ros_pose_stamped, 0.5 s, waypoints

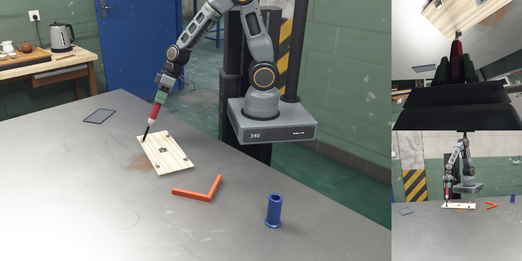R 16 -404 941, 16 -42 -89, 98 -2 18, 28. Base. Camera 1313 -375 1477, -88 8 -47, 9 100 -2
pose: {position: {x: 0.0164, y: -0.4041, z: 0.9413}, orientation: {x: 0.707, y: 0.668, z: -0.091, w: 0.214}}
gripper: {position: 0.0284}
base: {forward: 0.0000, left: 0.0000, turn_left: 0.000}

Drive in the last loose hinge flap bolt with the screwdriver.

pose: {position: {x: 0.0169, y: -0.4032, z: 0.9457}, orientation: {x: 0.707, y: 0.668, z: -0.090, w: 0.211}}
gripper: {position: 0.0000}
